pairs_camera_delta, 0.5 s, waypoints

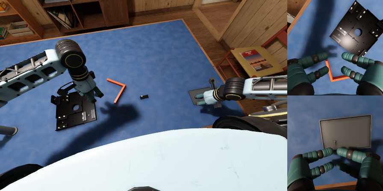R 331 32 621, -2 25 97, 99 -9 5, 6, tips 19 -11 109, 19 11 109, -19 11 109, -19 -11 109. L -244 6 507, -13 58 80, -81 -53 26, 25, tips 19 21 109, 19 -21 109, -19 -22 109, -19 21 109. Base. Camera 1369, 0 -44 -90

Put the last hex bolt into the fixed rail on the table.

R: position x=-5 y=-26 z=+44 rotation rx=+0.2 ry=-0.8 rz=-1.4 grip=+1 thumb thumb_x=+0 thumb_y=+0 thumb_z=+0 index index_x=+0 index_y=+0 index_z=+0 middle middle_x=+0 middle_y=+1 middle_z=+1 ring ring_x=+0 ring_y=+0 ring_z=+1 | L: grip=-1 thumb thumb_x=+0 thumb_y=+0 thumb_z=+0 index index_x=+0 index_y=+0 index_z=+0 middle middle_x=+0 middle_y=+0 middle_z=+0 ring ring_x=+0 ring_y=+0 ring_z=+0 | base forward=+0 left=+0 turn_left=+0.0
